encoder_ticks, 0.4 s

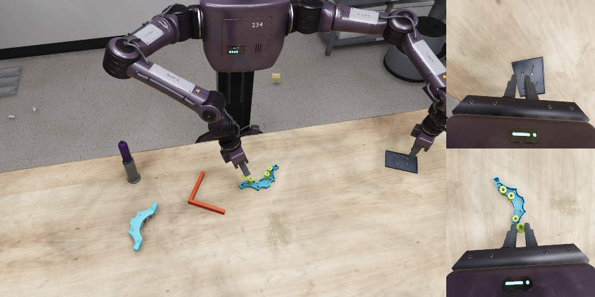R joints 106 35 -119 110 -43 0 63, 484 -37 90, 19 36 -91, 96 15 26, 16. L joints 98 73 -115 62 -76 11 -48, 437 592 51, -2 -3 -100, 79 -61 0, 16. Torso joints 658. Base. Camera 1183 -183 1108, -62 6 -79, 10 99 0
3251,2445,694,3300,1554,2051,2763,16,3158,2876,740,2759,1178,2178,1507,16,658,0,0,2048

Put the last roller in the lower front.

3096,2516,754,3214,1718,2203,2791,0,3158,2877,740,2759,1178,2177,1506,16,658,0,0,2048
